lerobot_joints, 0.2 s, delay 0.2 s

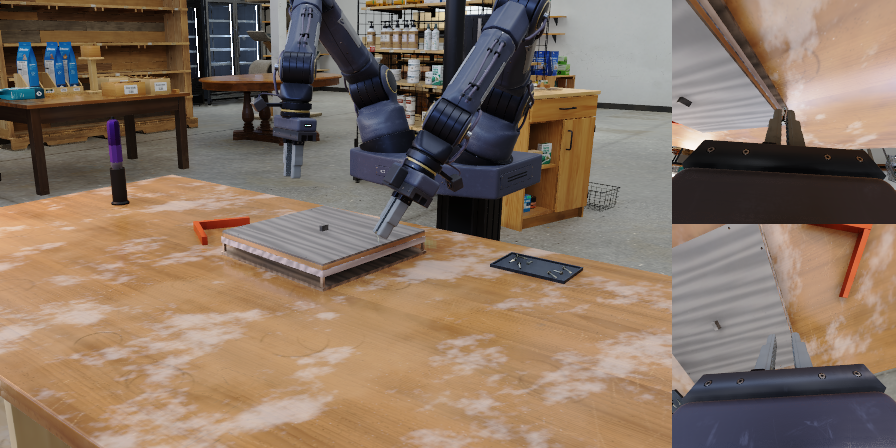R joints -16 48 5 83 -32 55 55, 544 -59 147, 9 -1 -100, -28 -96 -2, 21. L joints 14 48 1 81 11 24 -56, 645 263 97, 47 -27 -84, 48 88 -2, 6. Torso joints 506. Base. Camera 1568 932 431, -74 -62 -27, -64 76 0
{"right_j1.pos": -15.8, "right_j2.pos": 48.4, "right_j3.pos": 5.4, "right_j4.pos": 82.9, "right_j5.pos": -31.6, "right_j6.pos": 55.0, "right_j7.pos": 54.6, "right_grip.pos": 19, "left_j1.pos": 14.5, "left_j2.pos": 47.6, "left_j3.pos": 0.8, "left_j4.pos": 81.5, "left_j5.pos": 10.7, "left_j6.pos": 23.5, "left_j7.pos": -56.3, "left_grip.pos": 6, "t1.pos": 505.6, "forward.pos": 0.0, "left.pos": 0.0, "turn_left.pos": 0.0}

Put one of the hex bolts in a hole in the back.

{"right_j1.pos": -15.8, "right_j2.pos": 48.4, "right_j3.pos": 5.4, "right_j4.pos": 82.9, "right_j5.pos": -31.6, "right_j6.pos": 55.0, "right_j7.pos": 54.6, "right_grip.pos": 19, "left_j1.pos": 21.5, "left_j2.pos": 55.3, "left_j3.pos": 15.6, "left_j4.pos": 78.1, "left_j5.pos": 13.4, "left_j6.pos": 11.5, "left_j7.pos": -65.0, "left_grip.pos": 0, "t1.pos": 505.7, "forward.pos": 0.0, "left.pos": 0.0, "turn_left.pos": 0.0}
